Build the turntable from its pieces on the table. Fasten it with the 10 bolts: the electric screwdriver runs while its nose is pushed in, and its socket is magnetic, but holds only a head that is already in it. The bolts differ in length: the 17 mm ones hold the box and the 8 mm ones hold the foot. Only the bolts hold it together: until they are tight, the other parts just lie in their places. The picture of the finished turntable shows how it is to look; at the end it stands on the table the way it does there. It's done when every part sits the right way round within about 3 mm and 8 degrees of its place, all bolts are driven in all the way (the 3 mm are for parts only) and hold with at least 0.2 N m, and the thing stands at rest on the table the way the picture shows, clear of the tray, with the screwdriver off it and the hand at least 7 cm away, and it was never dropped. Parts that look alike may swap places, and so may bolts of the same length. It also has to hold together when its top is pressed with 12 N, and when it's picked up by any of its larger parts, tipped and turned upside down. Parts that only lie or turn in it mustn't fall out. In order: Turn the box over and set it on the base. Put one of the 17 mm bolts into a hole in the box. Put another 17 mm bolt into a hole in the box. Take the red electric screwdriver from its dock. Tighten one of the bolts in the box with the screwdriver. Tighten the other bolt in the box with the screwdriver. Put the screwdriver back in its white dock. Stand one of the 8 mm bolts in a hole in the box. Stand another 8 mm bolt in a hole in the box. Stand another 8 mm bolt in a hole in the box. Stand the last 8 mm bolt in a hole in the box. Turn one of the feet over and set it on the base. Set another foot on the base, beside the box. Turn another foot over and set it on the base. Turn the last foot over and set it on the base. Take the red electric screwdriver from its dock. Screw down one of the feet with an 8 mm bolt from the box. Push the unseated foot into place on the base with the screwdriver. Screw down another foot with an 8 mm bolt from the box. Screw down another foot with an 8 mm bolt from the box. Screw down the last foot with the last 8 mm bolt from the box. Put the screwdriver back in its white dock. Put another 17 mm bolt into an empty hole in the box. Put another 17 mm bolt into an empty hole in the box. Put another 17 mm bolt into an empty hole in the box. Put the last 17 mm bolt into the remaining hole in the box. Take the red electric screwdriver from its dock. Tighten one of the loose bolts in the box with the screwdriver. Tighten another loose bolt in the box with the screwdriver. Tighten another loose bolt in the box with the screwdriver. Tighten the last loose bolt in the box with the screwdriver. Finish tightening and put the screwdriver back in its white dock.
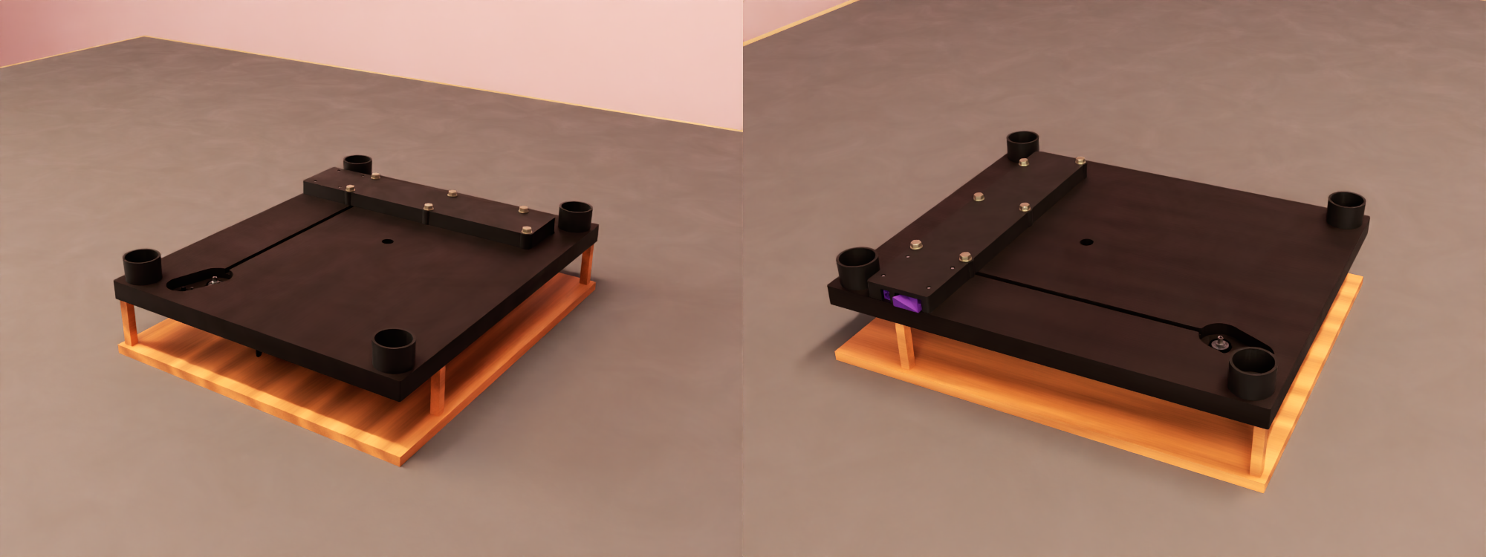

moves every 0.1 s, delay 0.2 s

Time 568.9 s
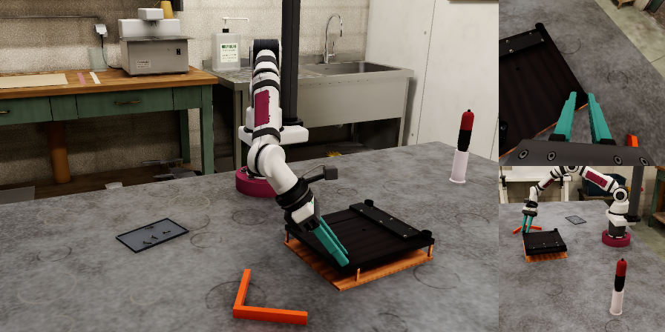C520 R545620443560580494488502401021

hold
hold
hold
hold
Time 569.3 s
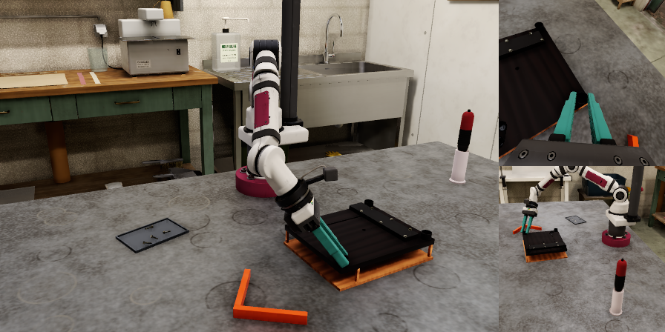C520 R545621443560580494488501401021

hold
hold
hold
hold
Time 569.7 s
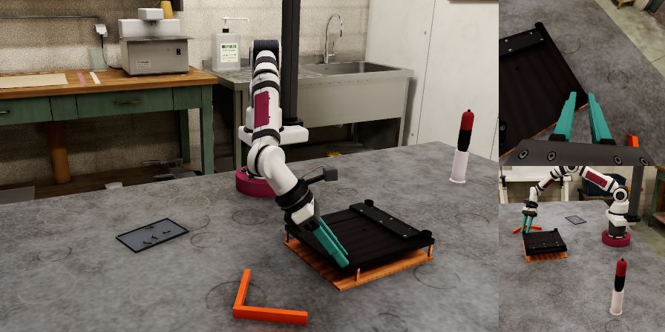C520 R545621443560580494488501401021

hold
R500501500500500500514
R500501500500500500506
hold
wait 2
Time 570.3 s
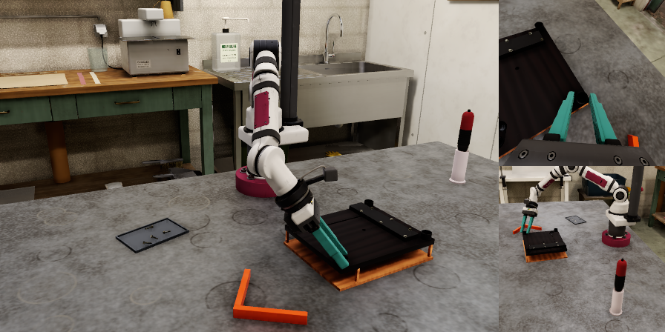C520 R545621443560580494487502401035

hold
R500499500
R500497500
R500493500
R500489500
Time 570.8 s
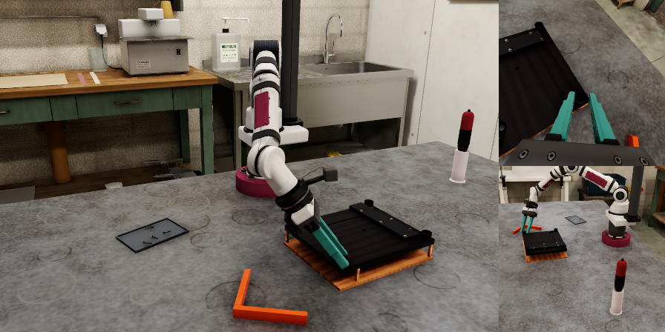C520 R545621443560580494488501401027

R500487500
R500488500
R500491500
hold
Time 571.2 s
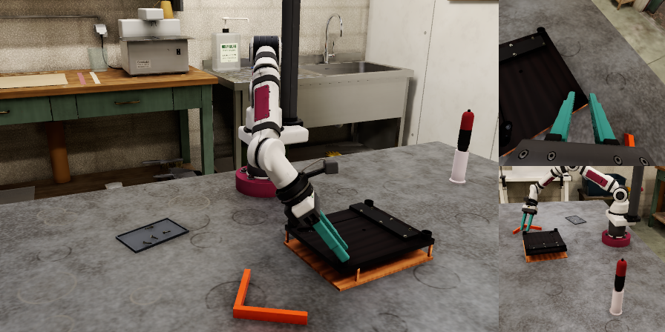C520 R545616443560580494487501401027

hold
hold
hold
hold
hold
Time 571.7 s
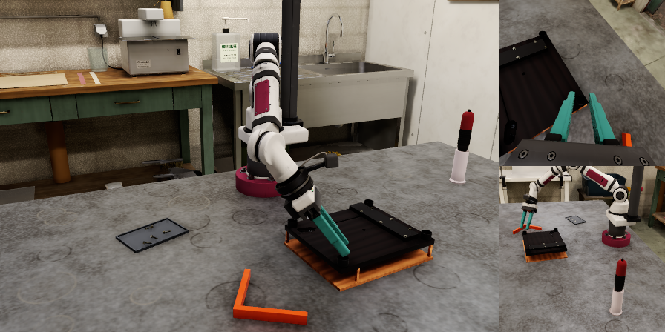C520 R545614443560580494488501401027

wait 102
R502499501500499500505
R507497503500496501500
R515494507500492503500
R526490513500487505500
R534487518500482507500
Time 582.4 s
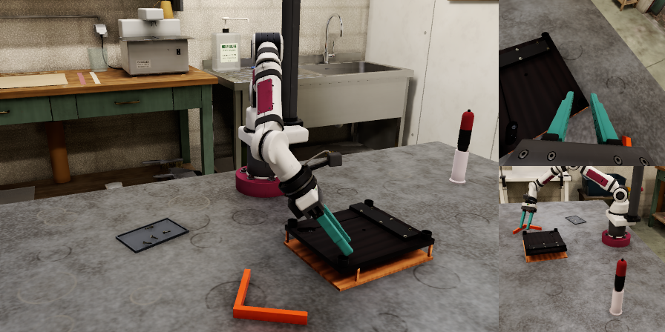C520 R547613444559580496492501400032

R539484521500479507500
R542483523499478507504
R542484524498477507500
R541485525498477507506
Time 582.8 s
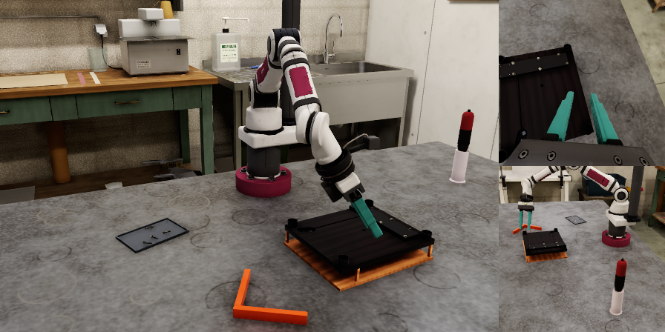C520 R562607452550586511519501402032

R539485525497477507500
R539485527497477507503
R538486528496477506500
R538486529496477506500
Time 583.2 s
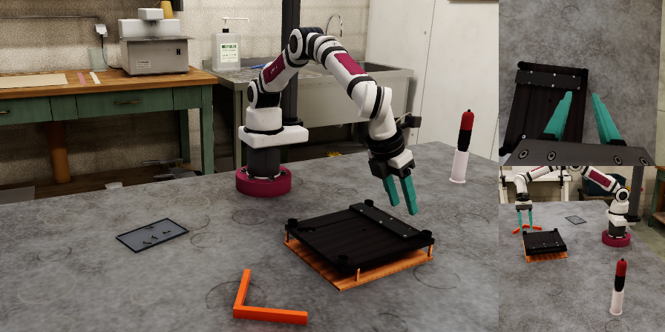C520 R580600462533592521552501414041

R537486530495477505500
R537487530494477504505
R535487531494477504500
R535488532494477504500
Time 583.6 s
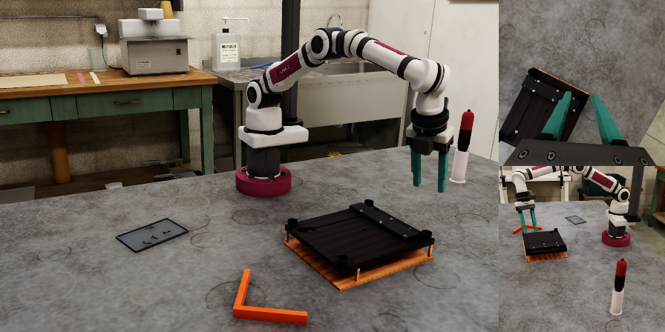C520 R597593475516596522578501437046

R534488533494477503500
R533489534493478502504
R533490534493478502500
R533489535493477501503
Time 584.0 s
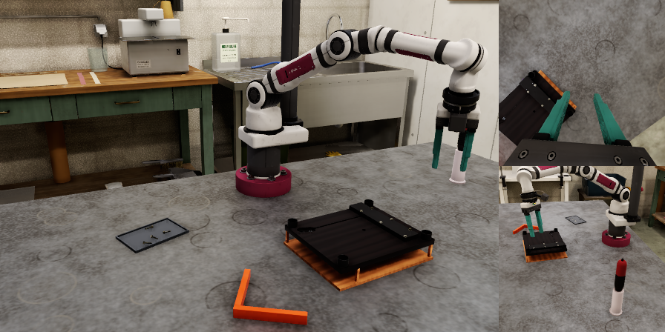C520 R613588489504599516595502468050

R532490536493478500500
R531490538492478500500
R531491539492477499500
R531491539493478498500
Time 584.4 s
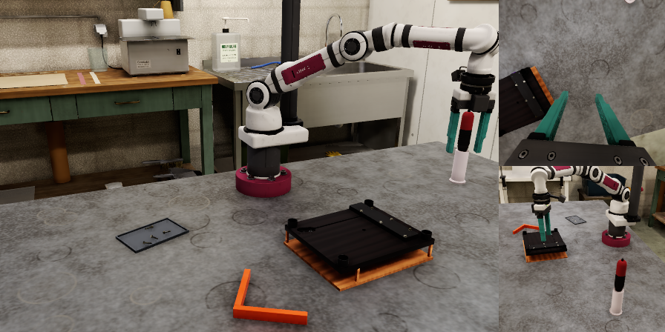C520 R628583504498600504600502502053

R529491540493478498500
R528491541493478497500
R527491542494478496500
R527492543494478496500
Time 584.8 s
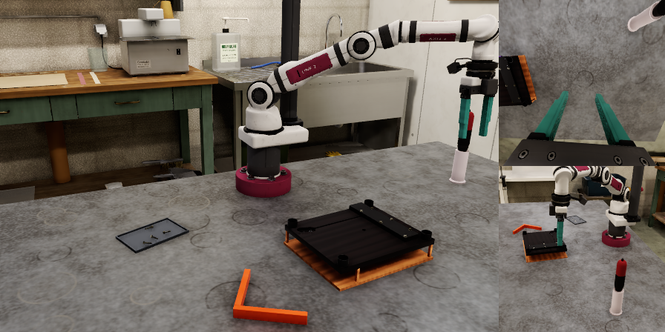C520 R641579522501600491593502536053

R525492544494479496500
R524493545495479495500
R523493546495478494500
R523494548496478494500
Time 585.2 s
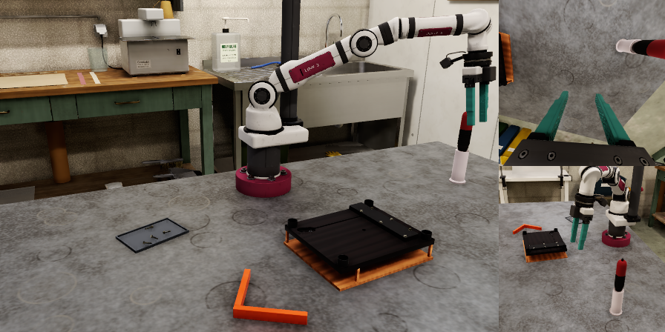C520 R653575542510598483577503564053

R521495548496479494500
R519495547497480493500
R517495546498480493500
R515496543498482494500
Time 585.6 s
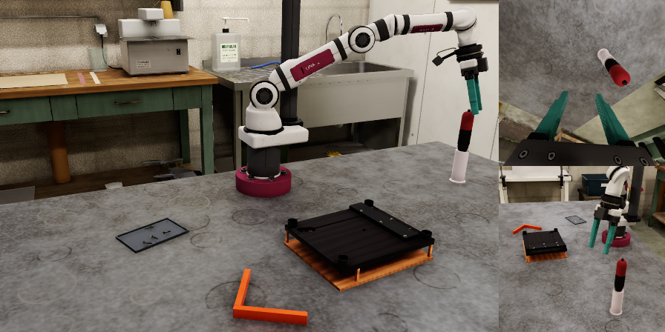C520 R662572564524595482552503585053

R512497532499487495500
R508498520500491496500
R504499510
hold
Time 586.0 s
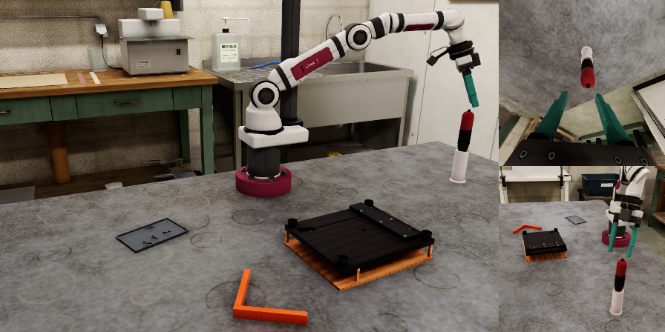C520 R668571580536592486531502595053

hold
hold
hold
hold
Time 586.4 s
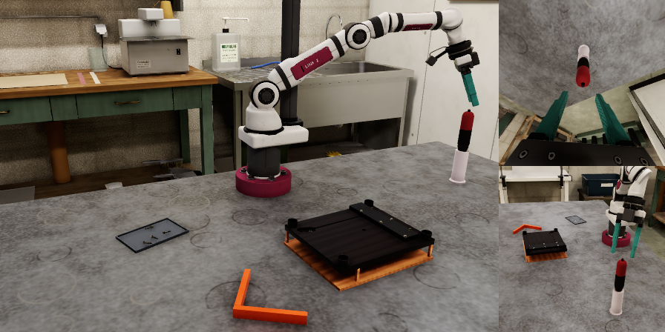C520 R669571582537592487529502596053

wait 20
R500501500
R500505500
R499511500
R500520501
R500528501
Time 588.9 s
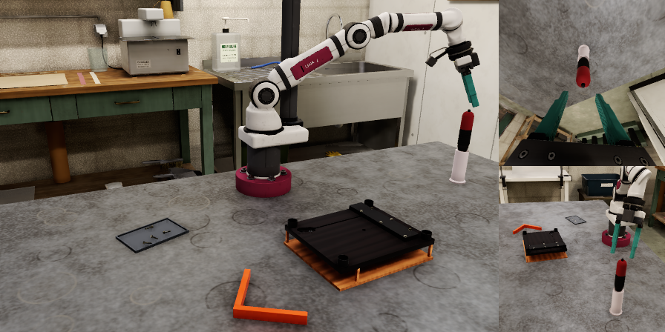C520 R669572582537592487529501596053

R500534500
R500535500
R500532500
R499527501
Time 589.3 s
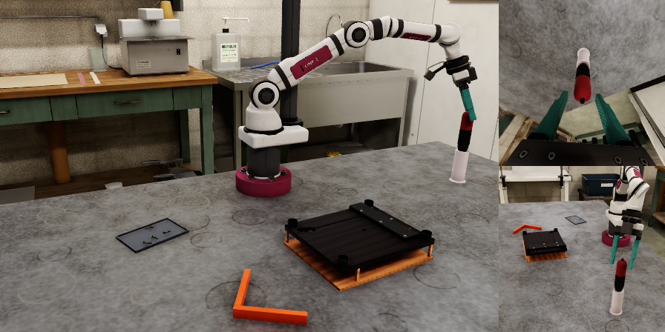C520 R669583582537592487529502596053

R499519500
R500510500
R501504500
hold
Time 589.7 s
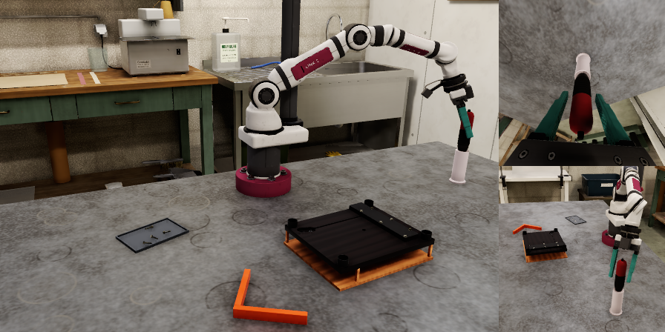C520 R668595582537592487529502596053

R500500500
R500500500500500500460
R500500500500500500460
R500500500500500500460
R500500500500500500460
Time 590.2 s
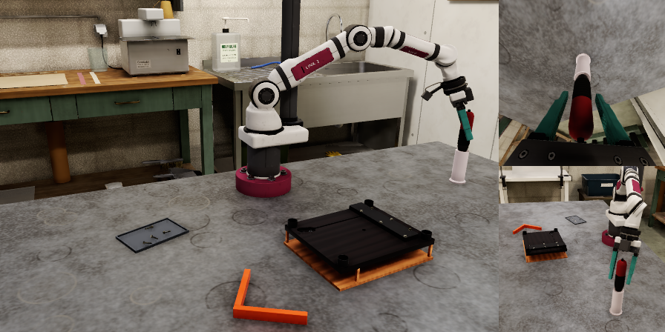C520 R669596582537592487529501596053

R500500501500500500466
hold
hold
hold
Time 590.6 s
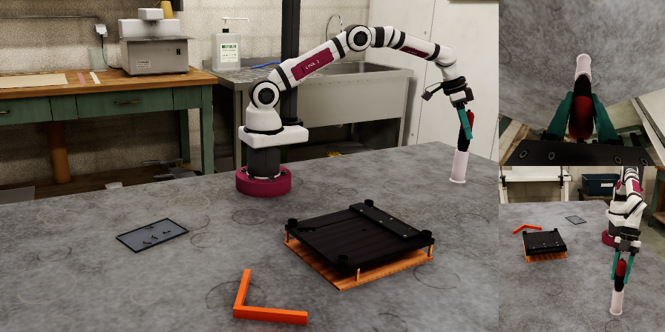C520 R669596582537592487529502596034

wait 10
R500498501
R500495501
R500488501
R500480501
R500470500
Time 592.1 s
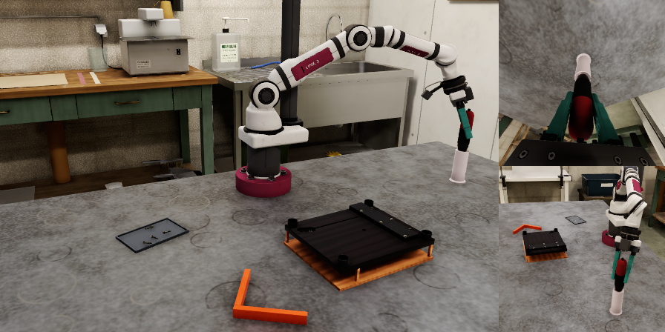C520 R668595582537592487529502596034

R500462500
R499459500
R500459499
R501465499
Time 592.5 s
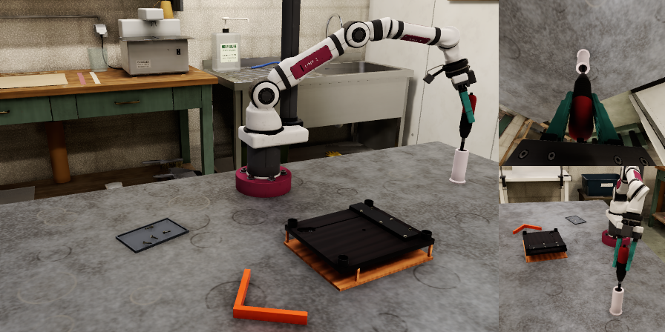C520 R668582582537592487529502596034

R501475500
R501486500
R500494500
hold
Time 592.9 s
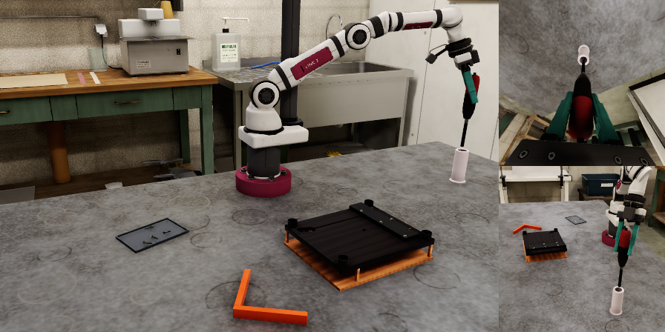C520 R668568582537592487529502596034

hold
hold
hold
hold
hold
hold
R500499500
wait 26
R499498498
R499496495500501500500
R497496487500502500500
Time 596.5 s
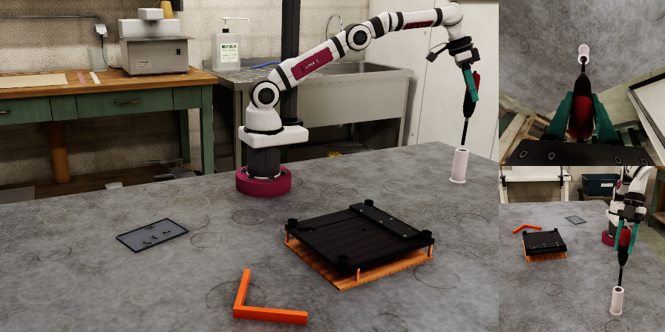C520 R668568582537592487529502596034

R494497475500504500500
R490498465500506500500
R486500457500508500500
R483502454500509501500
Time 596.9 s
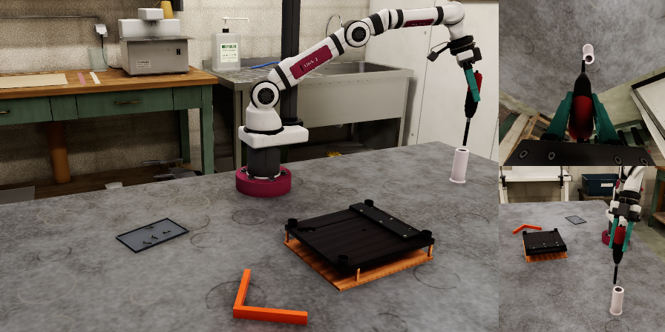C520 R667567576537592486532502595034

R481503454499509501500
R480503455499508500500
R478503455500508500500
R476503456500509501500
